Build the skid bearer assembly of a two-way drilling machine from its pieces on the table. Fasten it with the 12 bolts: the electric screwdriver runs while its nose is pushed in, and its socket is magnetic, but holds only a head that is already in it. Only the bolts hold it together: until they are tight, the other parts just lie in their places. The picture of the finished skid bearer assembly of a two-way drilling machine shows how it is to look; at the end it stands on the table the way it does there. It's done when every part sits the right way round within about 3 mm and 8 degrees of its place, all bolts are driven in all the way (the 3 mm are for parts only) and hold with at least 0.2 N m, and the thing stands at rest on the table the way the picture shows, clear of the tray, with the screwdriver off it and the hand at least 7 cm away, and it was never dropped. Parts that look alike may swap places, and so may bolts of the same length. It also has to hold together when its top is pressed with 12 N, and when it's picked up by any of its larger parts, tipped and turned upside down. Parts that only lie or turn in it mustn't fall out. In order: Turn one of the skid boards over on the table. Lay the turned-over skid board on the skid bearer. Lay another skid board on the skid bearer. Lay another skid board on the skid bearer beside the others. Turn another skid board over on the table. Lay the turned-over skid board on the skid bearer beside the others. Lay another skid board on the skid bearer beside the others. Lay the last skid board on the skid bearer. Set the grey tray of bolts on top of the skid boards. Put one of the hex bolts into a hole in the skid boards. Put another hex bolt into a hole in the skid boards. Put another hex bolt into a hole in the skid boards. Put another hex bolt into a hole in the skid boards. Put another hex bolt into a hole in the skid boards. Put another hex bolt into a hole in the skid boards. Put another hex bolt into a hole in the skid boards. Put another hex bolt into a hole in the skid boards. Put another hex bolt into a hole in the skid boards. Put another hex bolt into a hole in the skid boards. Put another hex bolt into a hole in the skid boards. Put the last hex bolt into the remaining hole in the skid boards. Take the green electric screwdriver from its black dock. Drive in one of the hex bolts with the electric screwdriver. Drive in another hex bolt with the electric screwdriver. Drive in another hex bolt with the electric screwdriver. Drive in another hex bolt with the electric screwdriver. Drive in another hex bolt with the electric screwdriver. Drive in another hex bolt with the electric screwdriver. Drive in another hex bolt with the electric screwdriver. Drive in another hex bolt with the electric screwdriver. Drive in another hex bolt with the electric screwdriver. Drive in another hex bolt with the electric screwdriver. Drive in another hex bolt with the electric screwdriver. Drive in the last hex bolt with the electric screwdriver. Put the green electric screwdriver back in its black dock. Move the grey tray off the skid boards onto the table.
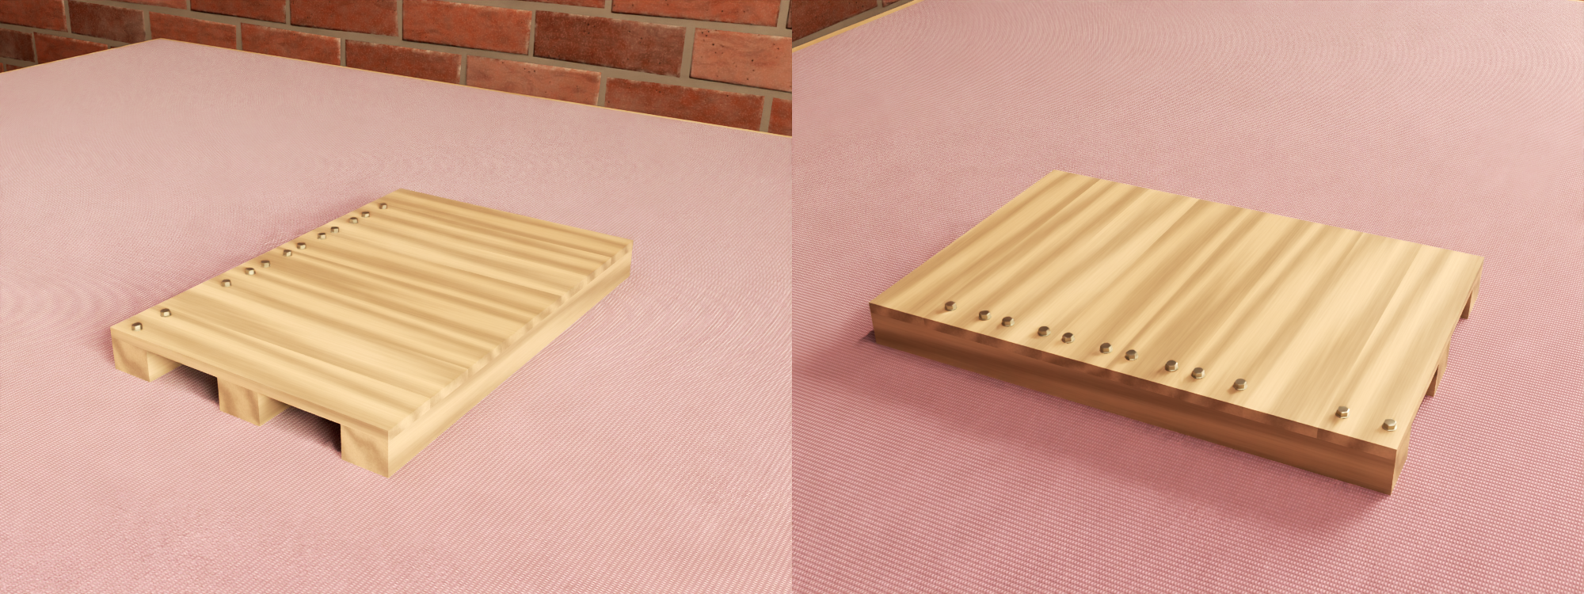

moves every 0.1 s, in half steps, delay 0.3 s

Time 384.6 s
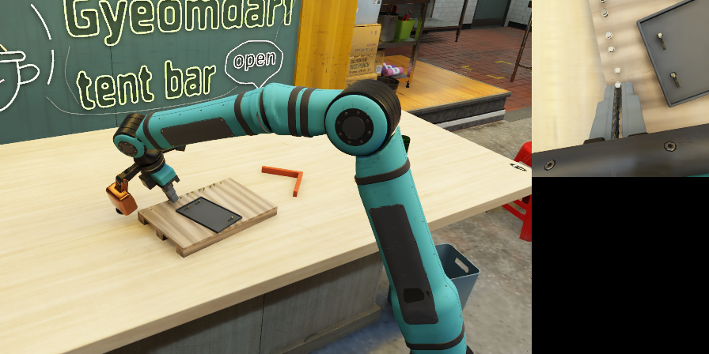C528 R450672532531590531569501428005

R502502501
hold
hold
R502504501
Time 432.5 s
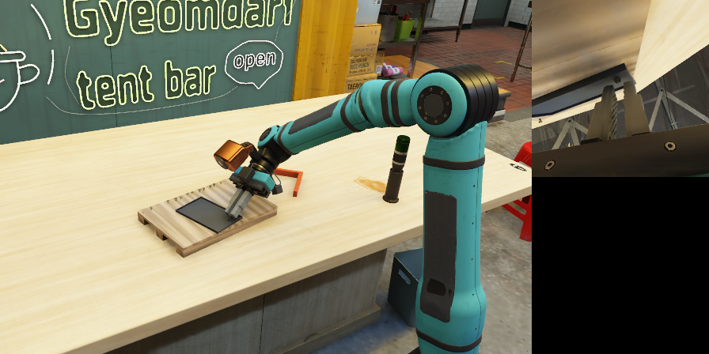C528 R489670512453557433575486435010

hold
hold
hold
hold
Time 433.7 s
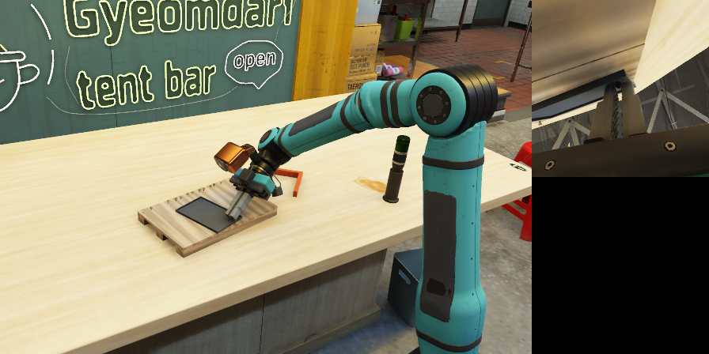C528 R489671512452556433575486435006

hold
hold
hold
hold
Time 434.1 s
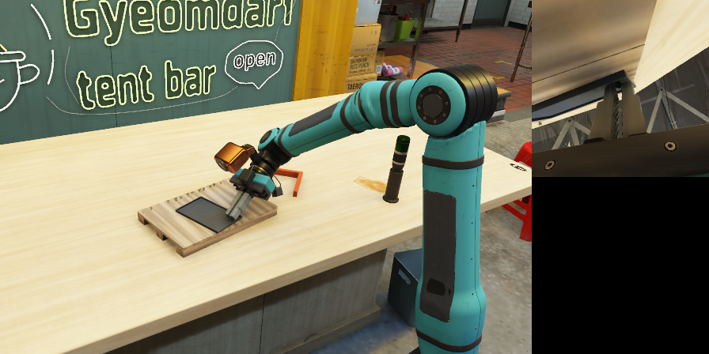C528 R489671512452556433575486435006

hold
hold
hold
hold
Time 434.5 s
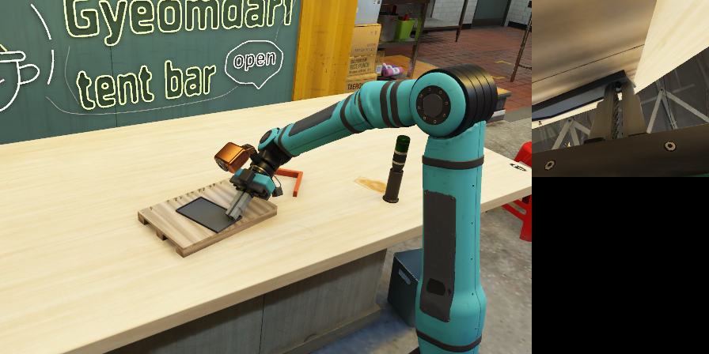C528 R489671512452556433575486435006

hold
hold
hold
R500498500
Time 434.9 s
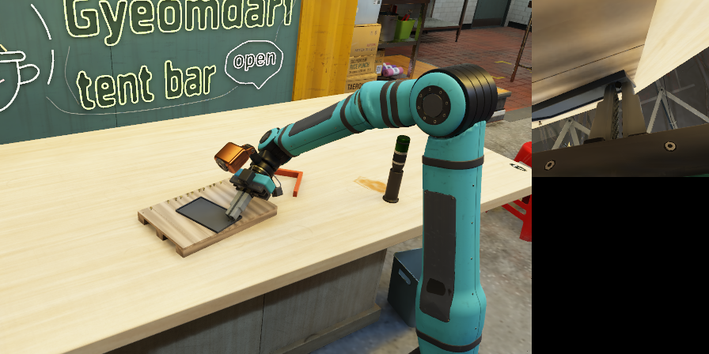C528 R489671512452556433575486435006

R498492499
R494482500508500500500
R486468498518500501500
R468458497532500497500
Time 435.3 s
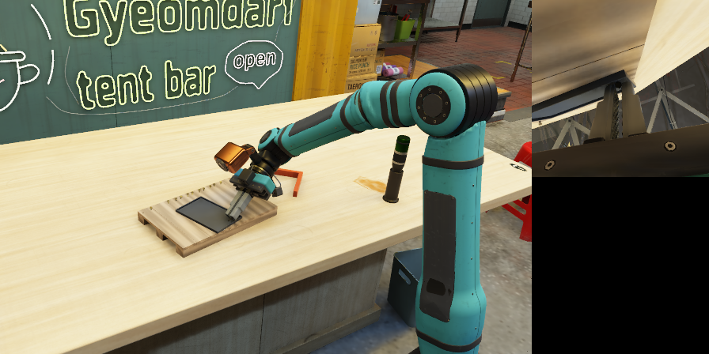C528 R489671512452556433575486435006

R444456500545500490500
R416460500555500477500
R395468502561502464500
R383474501564504452500
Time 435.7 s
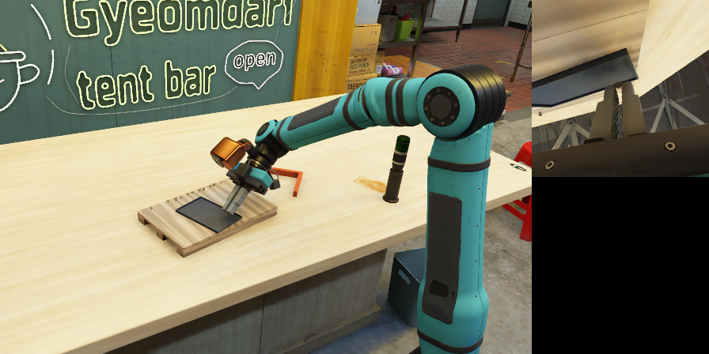C528 R485665512454566441575494434006

R376480503563506448500
R374486503564506446500
R376492503563506443500
R378502504563506443500
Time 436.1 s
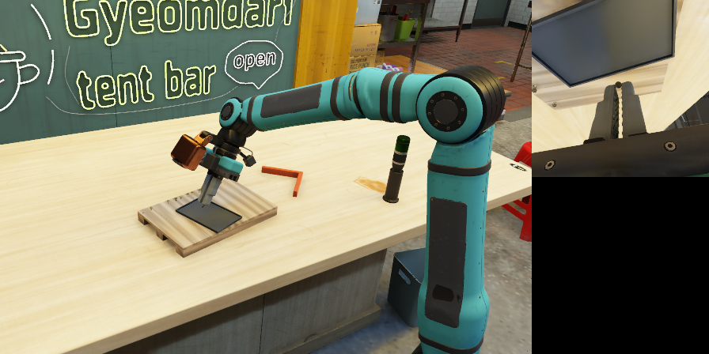C528 R467661512473591469573499432006

R380510504561506443500
R388522506558504446500
R400528506550504450500
R423532507541502460500
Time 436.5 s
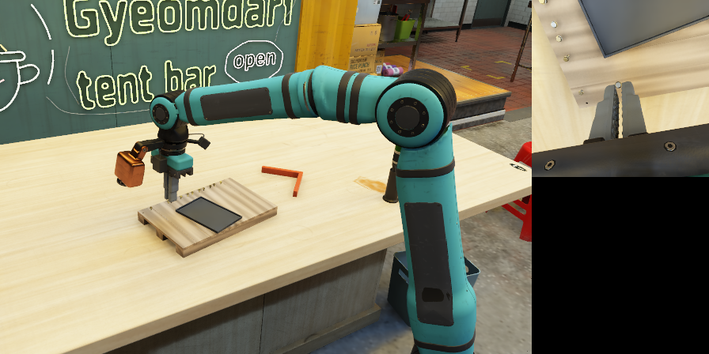C528 R444662512508599508570500429006

R449532504527502472500
R472526502517502484500
R490518499
R496510499
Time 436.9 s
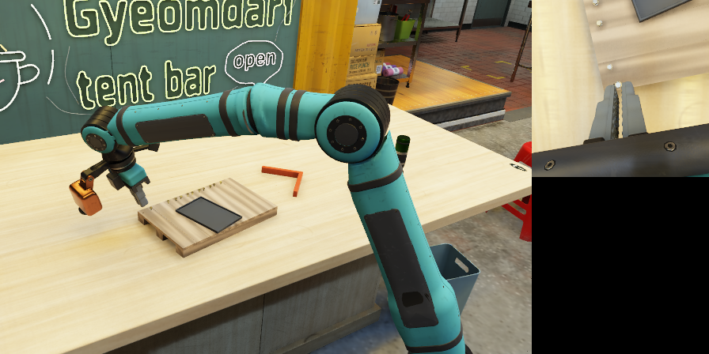C528 R431667513528592527569500428006

hold
hold
hold
hold
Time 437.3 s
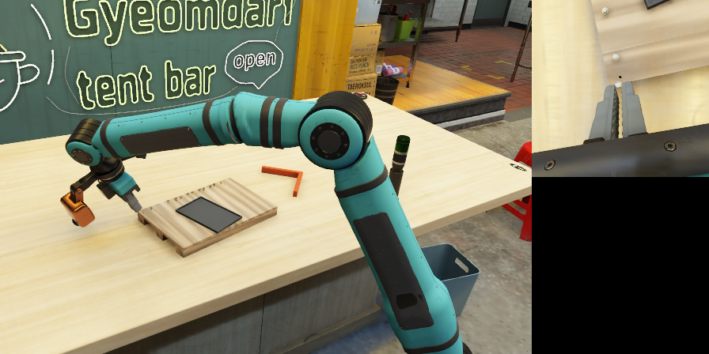C528 R430669513531590531569501428006

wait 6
R504498501
R508498502
R511500505
R512500508
R512502508
R509504505
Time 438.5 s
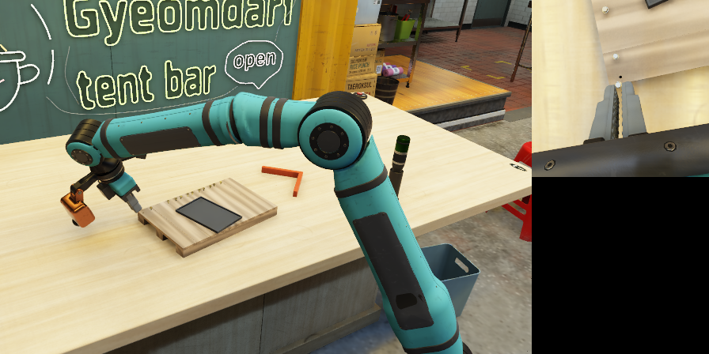C528 R430670513531590530569501428006

R506504502
R504504501
R502504501
hold
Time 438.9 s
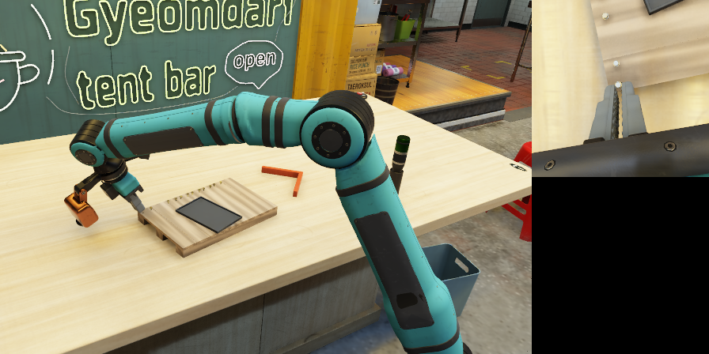C528 R431671515531590530569501427006

R501500498
hold
R502500499
hold
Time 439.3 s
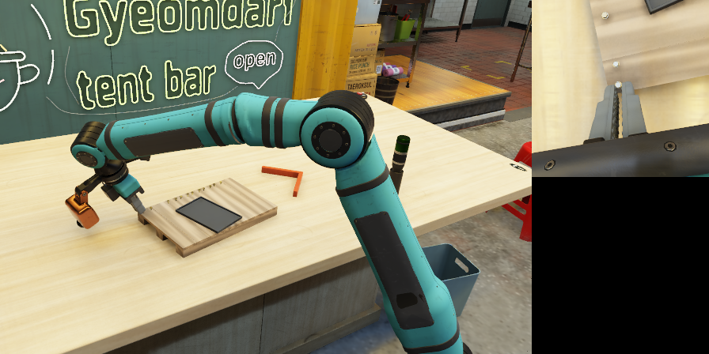C528 R431672515531590531569501428006

R504502499
R505504497
R503504497
R502506499
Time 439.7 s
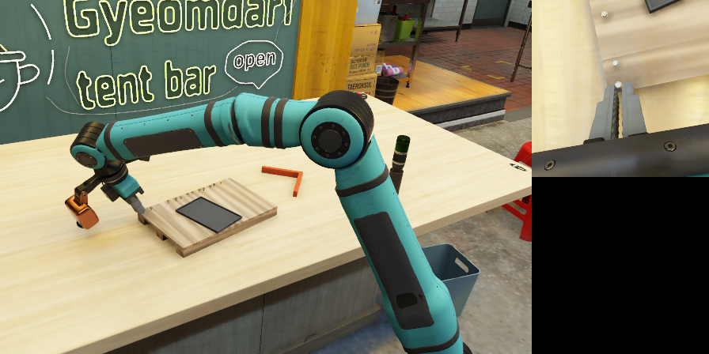C528 R431672515531590531569501428006

hold
hold
R502496499
hold
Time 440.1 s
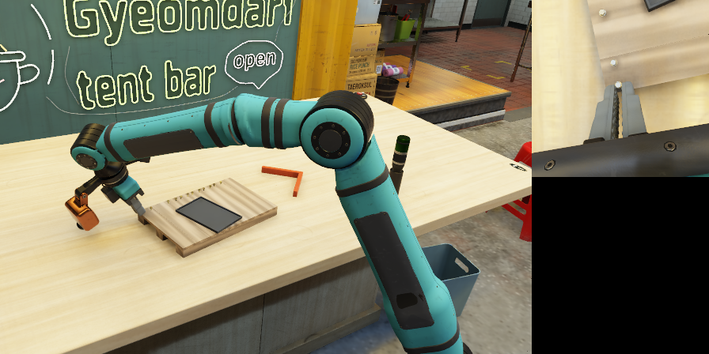C528 R432673514531590530569501427006

hold
hold
R502496501500500500514
R502496501500500500508
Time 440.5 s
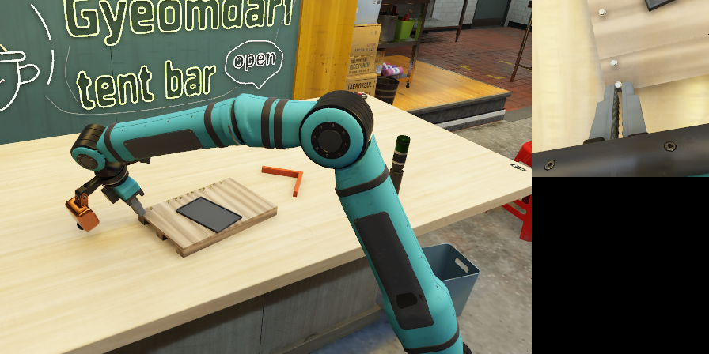C528 R432673514531590530569501428006

hold
hold
hold
hold
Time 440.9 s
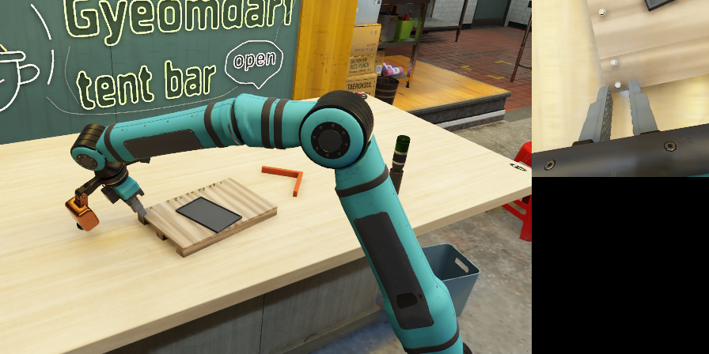C528 R432673514531590530569501428014

hold
hold
hold
hold
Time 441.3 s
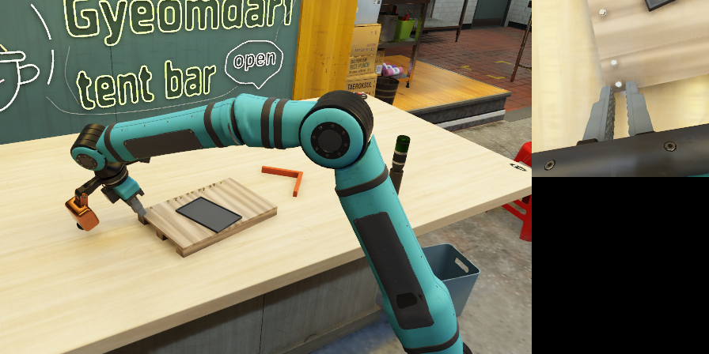C528 R432673514531590530569501428014

hold
hold
hold
hold
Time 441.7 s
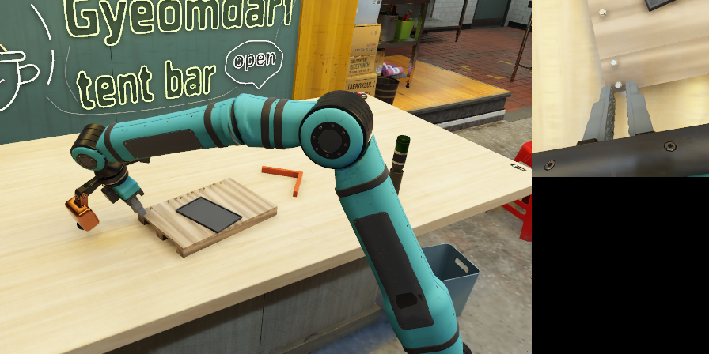C528 R432673514531590530569501428014

hold
hold
hold
hold
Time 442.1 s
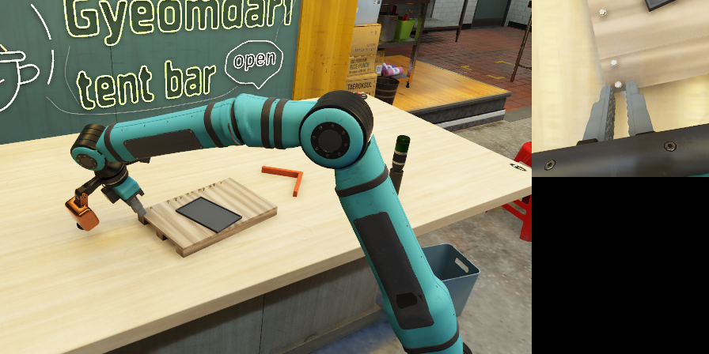C528 R432673514531590530569501428014

hold
hold
hold
hold
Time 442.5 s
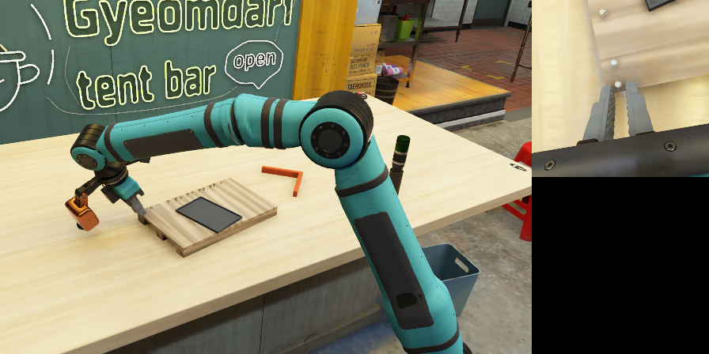C528 R432673514531590530569501428014

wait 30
R502494499
R501488498
R500478500
R502470501
R513460504500502500500
R526450505499506502540
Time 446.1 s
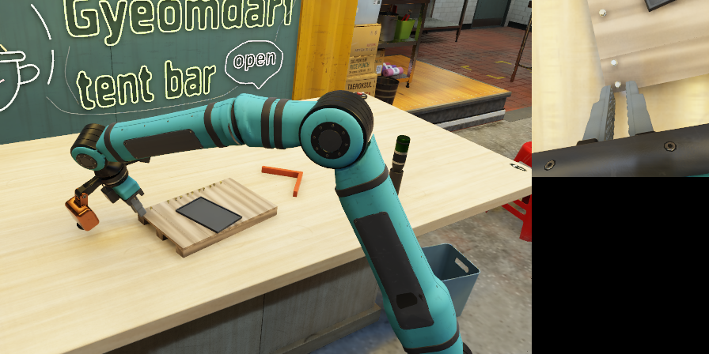C528 R431672514531590530569501428014

R549444512497512503540
R570442518496516505540
R591440525496522505524
R605440525496526507500
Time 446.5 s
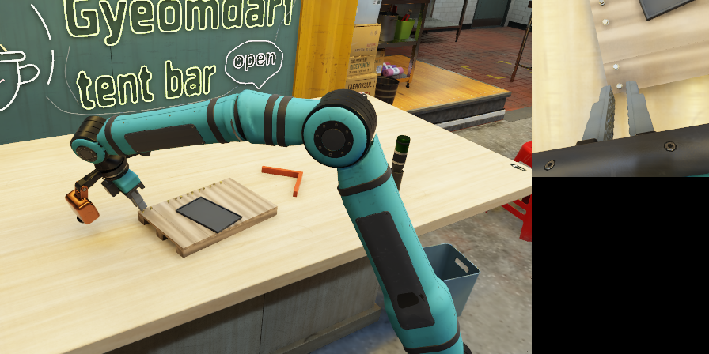C528 R433666515532590530568501426035

R614442525496530507500
R622448525496532507500
R624452530496532507500
R627456535496532507500
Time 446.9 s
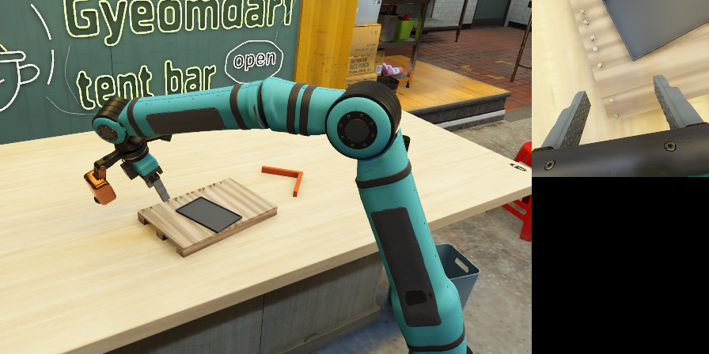C528 R448657519532592524558501419070

R626454539495532509500
R624454539495532509500
R623458536497532510500
R623462536498532508500
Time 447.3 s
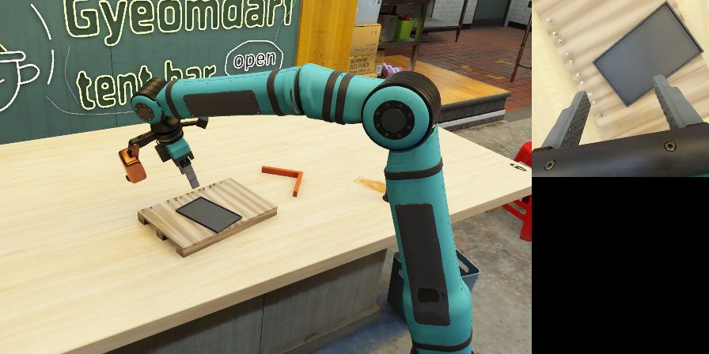C528 R468649524531594516542501409070

R627466537498532508500
R630464540498532508500
R632462539500532508500
R633460537500532508500
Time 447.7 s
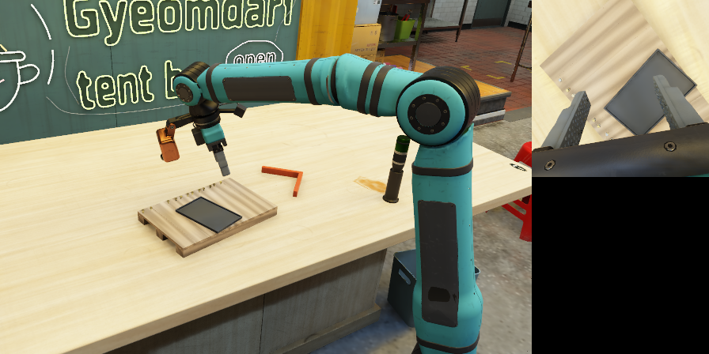C528 R487643530528596508525501403070

R634460535500532508500
R634460535500532508500
R633464537502532509500
R631466537502532509500
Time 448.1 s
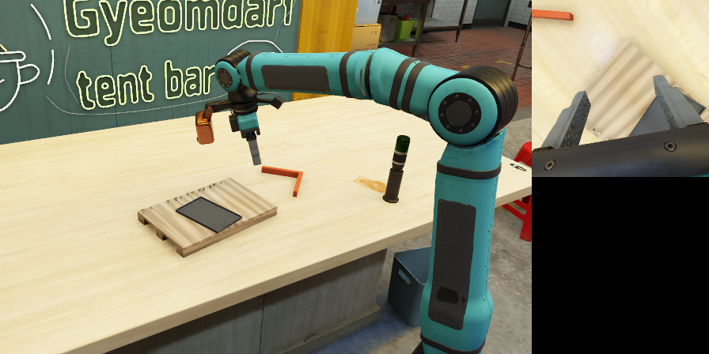C528 R509637537524597502507501400070

R627468535502532509500
R628468533502532509500
R628472533504534507500
R630478534504534507500
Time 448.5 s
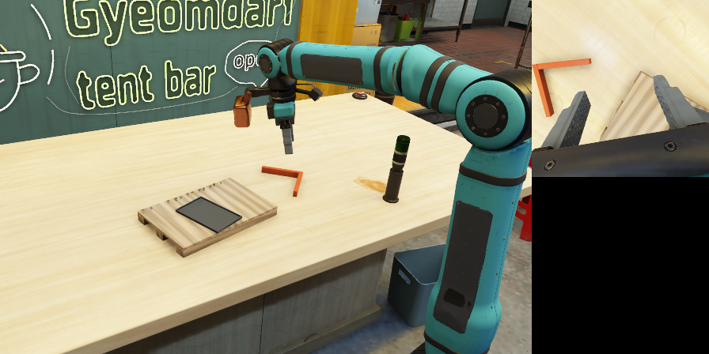C528 R533631544518598498486500401070

R627482537504534507500
R626484539504532507500
R625480537504532507500
R628478533504532507500
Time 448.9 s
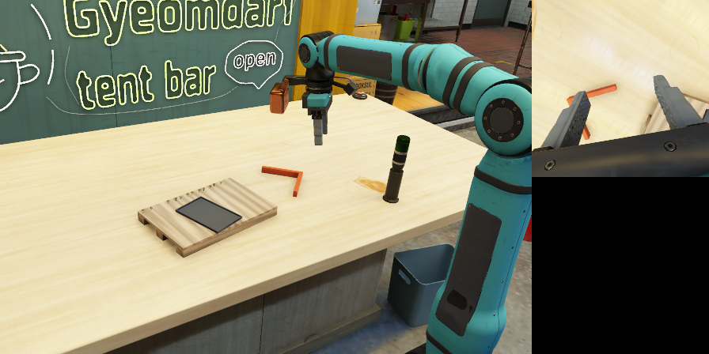C528 R551628549513599496469500405070

R630478532506532508500
R632484533507532506500
R632492535507532506500
R629498538507532506500
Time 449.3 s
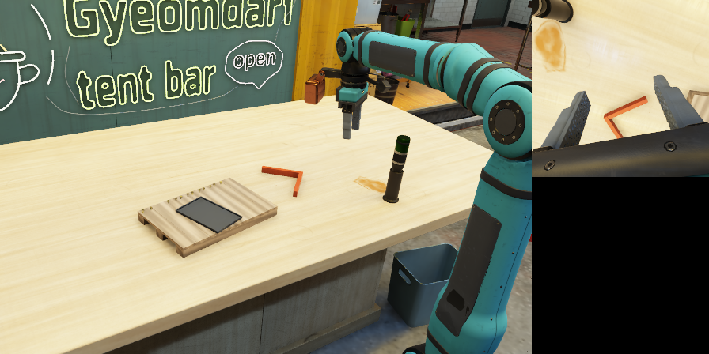C528 R572625556507600496452500412070

R618504537507530506500
R605508533505526504500
R579508523506520502500
R550506513504514501500
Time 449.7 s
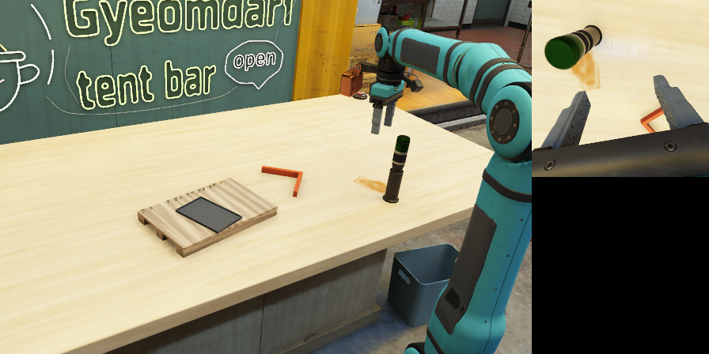C528 R593624562501600498436499423070

R526502505
hold
hold
hold
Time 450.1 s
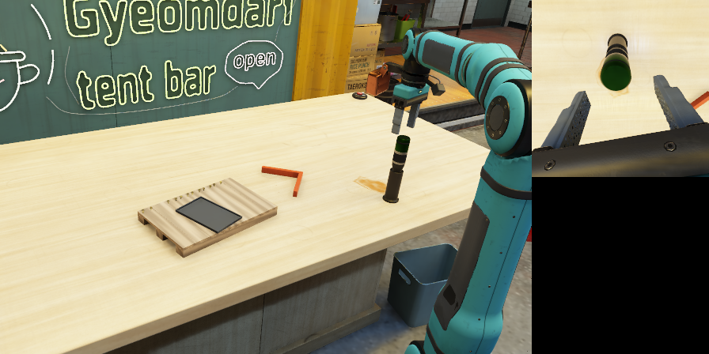C528 R606625565499600500428500431070

hold
hold
hold
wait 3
R499500496
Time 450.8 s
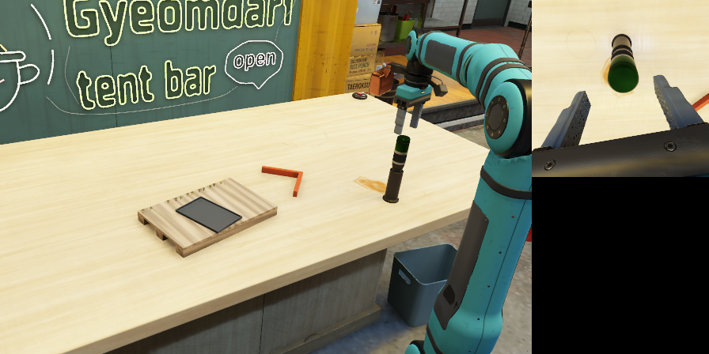C528 R607625566499600501428500431070

R497504495
R498516493
R496532493
R498548491500500500484
R498562491
R500568494
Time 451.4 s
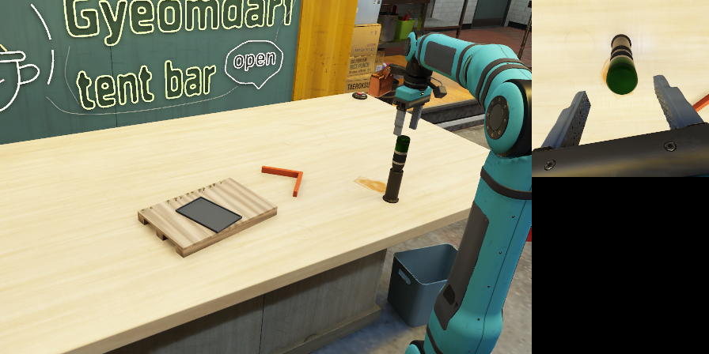C528 R606628565499600501428500431070

R499570496
R499564498
R501552498
R501538498
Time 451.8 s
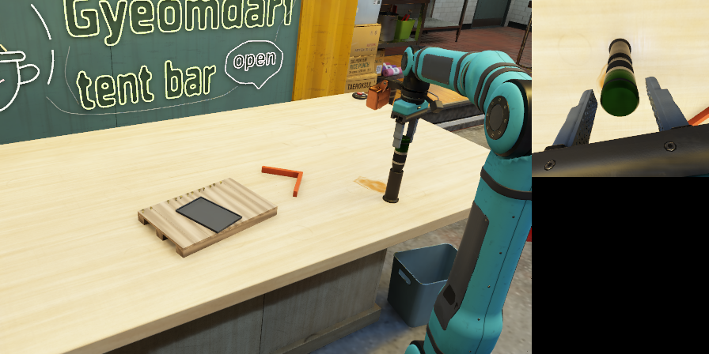C528 R606640565499600501428500431054

R501522498
hold
hold
hold
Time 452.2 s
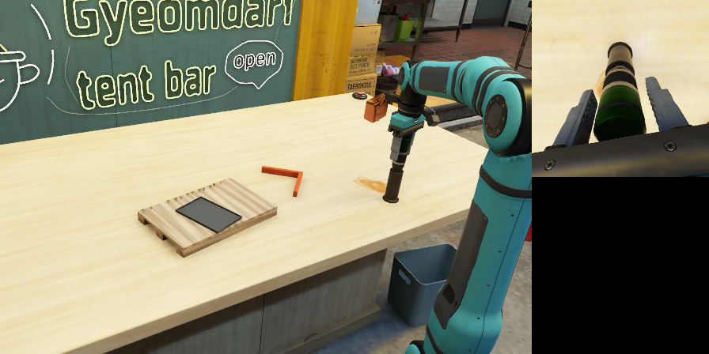C528 R606647565499600501428500431054

R499498498500500500468
hold
hold
hold
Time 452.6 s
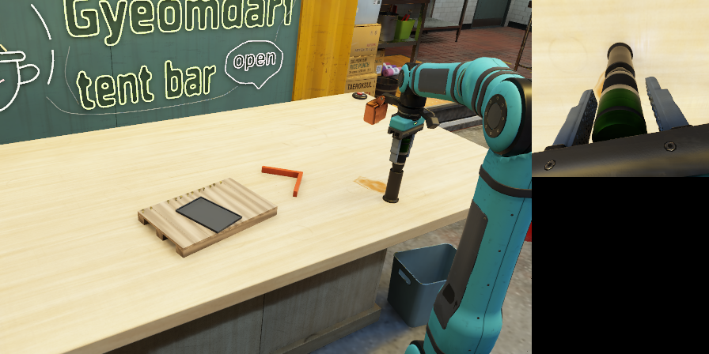C528 R606647565499600501428500431052

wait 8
R499494496
R499486496
R500468494
R501440490500500500500
R503412490
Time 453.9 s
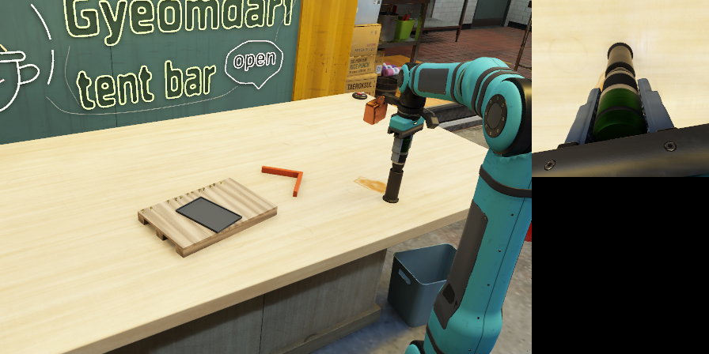C528 R606647565500600501428500431038

R502392492
R499382496
R496382499
R485388500
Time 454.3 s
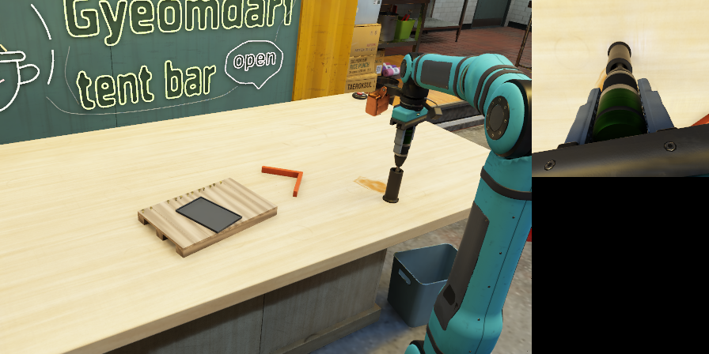C528 R606636564500600501428500431038

R467398499
R440414497
R409436496
R384458497
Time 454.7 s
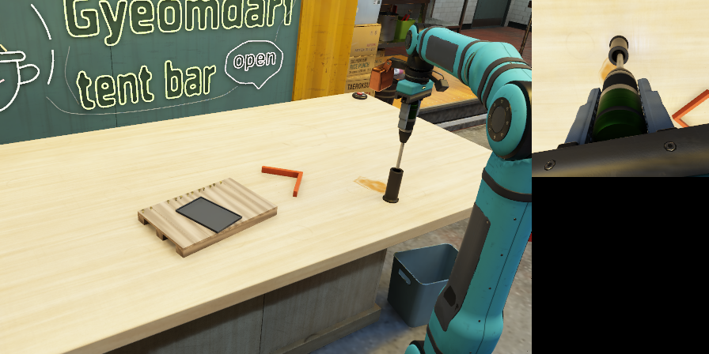C528 R603616564500600501428500431038

R370476497
R362488495
R358494494
R358500494
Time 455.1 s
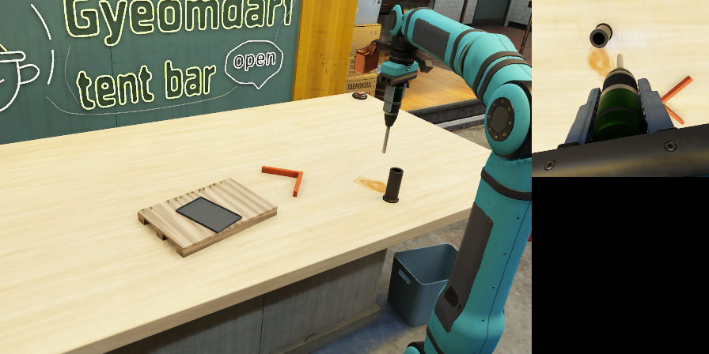C528 R588609564500600501428501431038

R362506495
R366510494
R369510493
R367510492
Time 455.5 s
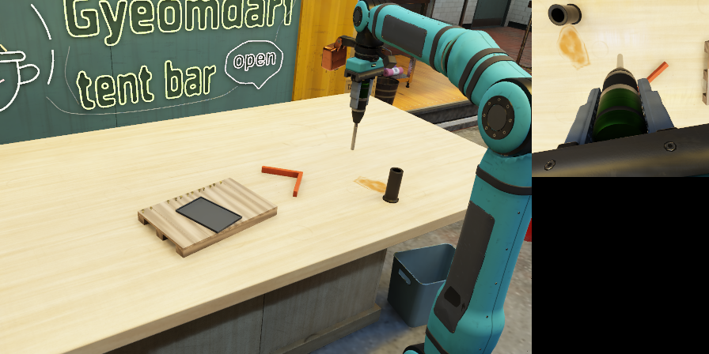C528 R565610563500600501428501431038

R367512490
R367516490
R369520491
R369524493
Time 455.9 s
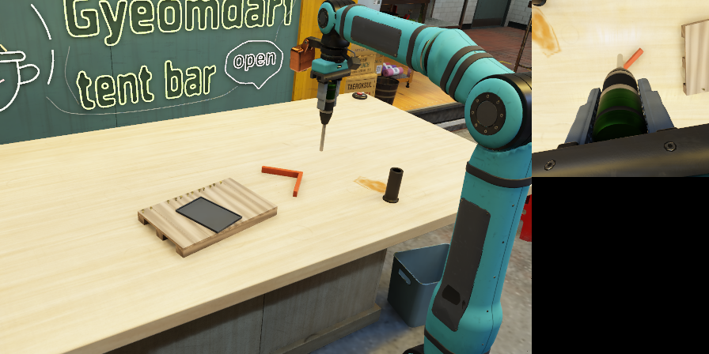C528 R543612562500600501428501431038

R367532498
R364536502
R362540503
R364542502
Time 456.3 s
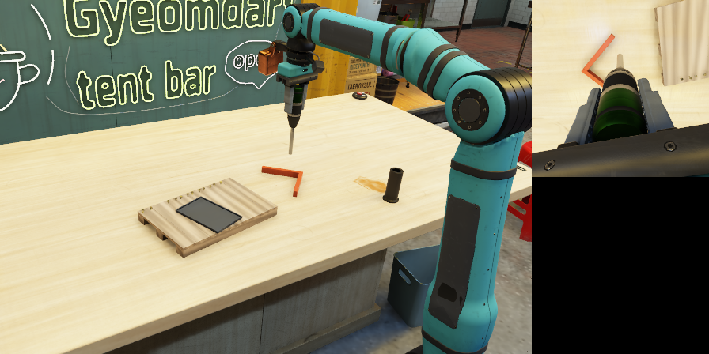C528 R522616561500600501428500431038

R366544500
R375548499
R386550498
R404552495
